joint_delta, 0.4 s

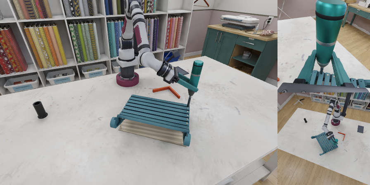R joints 9 35 102 70 63 32, 522 118 220, 49 74 -46, 84 -55 0, 38. Camera 926 -336 564, -75 35 -56, 42 91 0

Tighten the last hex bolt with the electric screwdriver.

R500501499500501501462
